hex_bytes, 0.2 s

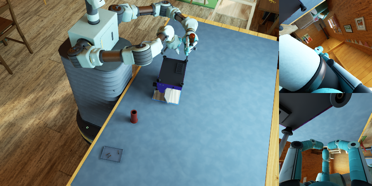R 257 1039 1187, 42 82 39, -29 -29 91, 14, tips 0 -15 133, 13 7 133, -12 8 132. L 296 924 1026, -17 2 -98, 98 -2 -17, 19, tips 0 -18 142, 11 -11 154, -17 -9 156. Base. Camera 2034, 1 79 61, 100 -1 0

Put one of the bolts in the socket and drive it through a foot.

800800800800800800E748008008008008008008008008007FC8007FF800800800C2F8008008008008008007D37EE805800800800
